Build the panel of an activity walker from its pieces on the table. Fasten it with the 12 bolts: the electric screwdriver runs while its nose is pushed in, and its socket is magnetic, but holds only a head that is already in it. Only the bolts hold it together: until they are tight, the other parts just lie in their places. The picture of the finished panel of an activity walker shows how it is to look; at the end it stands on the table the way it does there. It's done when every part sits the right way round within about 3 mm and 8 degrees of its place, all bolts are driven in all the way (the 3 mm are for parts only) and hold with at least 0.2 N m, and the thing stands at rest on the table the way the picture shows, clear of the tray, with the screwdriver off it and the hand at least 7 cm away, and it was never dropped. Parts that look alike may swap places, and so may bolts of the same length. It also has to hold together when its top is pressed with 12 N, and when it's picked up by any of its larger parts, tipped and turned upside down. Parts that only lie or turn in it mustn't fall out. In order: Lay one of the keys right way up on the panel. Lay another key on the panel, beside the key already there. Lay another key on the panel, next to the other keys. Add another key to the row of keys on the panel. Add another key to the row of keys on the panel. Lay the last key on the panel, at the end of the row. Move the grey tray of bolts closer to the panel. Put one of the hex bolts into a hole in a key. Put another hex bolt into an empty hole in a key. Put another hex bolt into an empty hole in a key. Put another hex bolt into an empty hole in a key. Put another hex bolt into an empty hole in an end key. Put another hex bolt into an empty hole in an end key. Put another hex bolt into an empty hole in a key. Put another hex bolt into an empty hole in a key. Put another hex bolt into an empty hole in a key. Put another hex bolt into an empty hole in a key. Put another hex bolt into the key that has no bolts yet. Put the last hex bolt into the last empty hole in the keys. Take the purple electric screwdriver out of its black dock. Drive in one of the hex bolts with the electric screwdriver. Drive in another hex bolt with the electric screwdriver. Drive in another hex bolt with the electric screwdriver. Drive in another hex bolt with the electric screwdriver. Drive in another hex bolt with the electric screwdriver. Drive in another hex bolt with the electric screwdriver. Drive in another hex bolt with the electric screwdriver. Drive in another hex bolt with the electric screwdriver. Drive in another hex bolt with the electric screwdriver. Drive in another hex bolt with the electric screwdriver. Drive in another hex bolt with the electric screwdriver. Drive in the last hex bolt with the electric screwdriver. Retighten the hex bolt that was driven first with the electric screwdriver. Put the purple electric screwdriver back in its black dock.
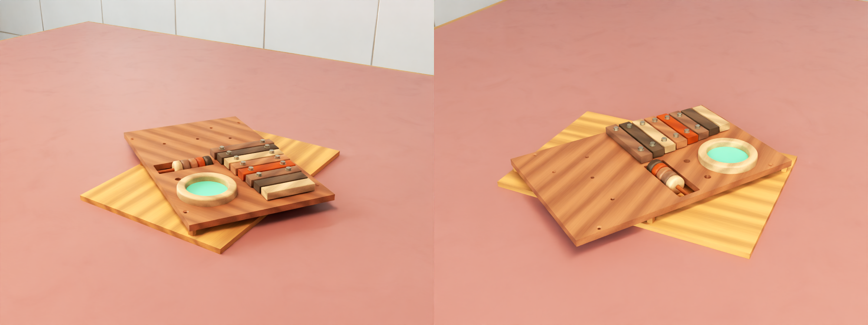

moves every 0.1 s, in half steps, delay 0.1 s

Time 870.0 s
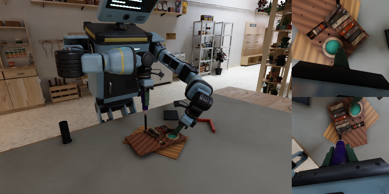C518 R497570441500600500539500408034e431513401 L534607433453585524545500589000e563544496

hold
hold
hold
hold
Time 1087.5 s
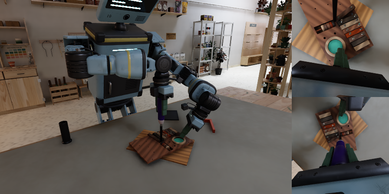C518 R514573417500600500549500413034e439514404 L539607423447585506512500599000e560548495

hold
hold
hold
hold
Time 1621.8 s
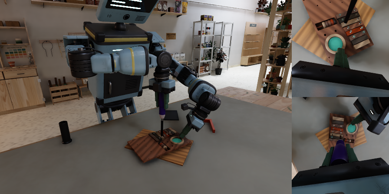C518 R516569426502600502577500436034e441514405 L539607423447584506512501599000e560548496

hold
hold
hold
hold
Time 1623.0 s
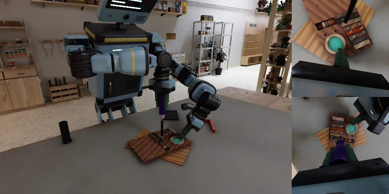C518 R516569426502600502577500436034e441514405 L539607423447584506512501599000e560548496

hold
hold
hold
hold
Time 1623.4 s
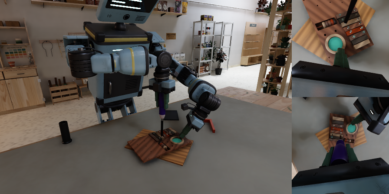C518 R516569426502600502577500436034e441514405 L539607423447584506512501599000e560548496

hold
hold
hold
hold
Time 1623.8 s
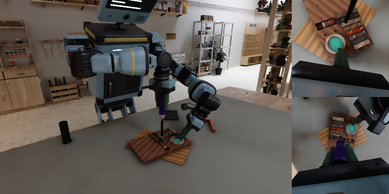C518 R516569426502600502577500436034e441514405 L539607423447584506512501599000e560548496

hold
hold
hold
hold
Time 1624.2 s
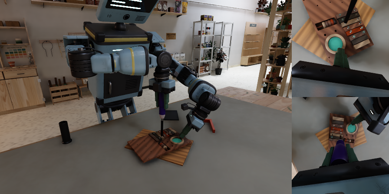C518 R516569426502600502577500436034e441514405 L539607423447584506512501599000e560548496

hold
hold
hold
hold
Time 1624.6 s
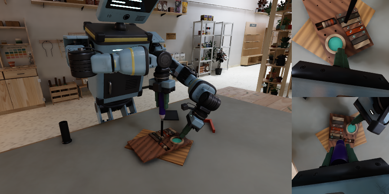C518 R516569426502600502577500436034e441514405 L539607423447584506512501599000e560548496

hold
hold
hold
hold
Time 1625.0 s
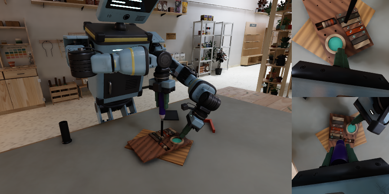C518 R516569426502600502577500436034e441514405 L539607423447584506512501599000e560548496

hold
hold
hold
hold
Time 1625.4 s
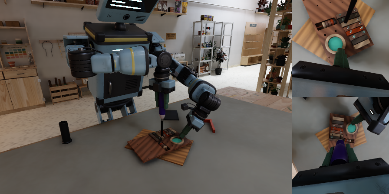C518 R516569426502600502577500436034e441514405 L539607423447584506512501599000e560548496

hold
hold
hold
hold
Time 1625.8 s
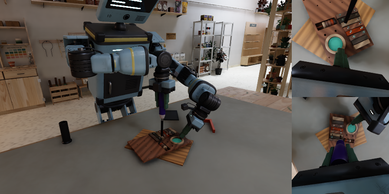C518 R516569426502600502577500436034e441514405 L539607423447584506512501599000e560548496

R502500499
hold
hold
R503500500
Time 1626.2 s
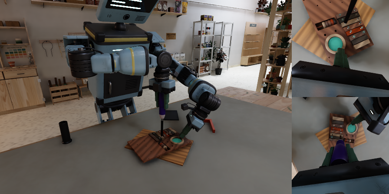C518 R516569426501600502577500436034e441514405 L539607423447584506512501599000e560548496

hold
hold
R503502500
hold
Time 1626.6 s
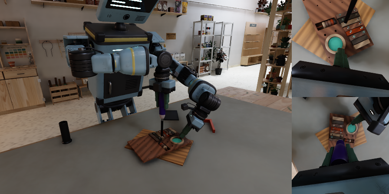C518 R516569426501600502577500436034e442514405 L539607423447584506512501599000e560548496

hold
hold
R500500497
hold
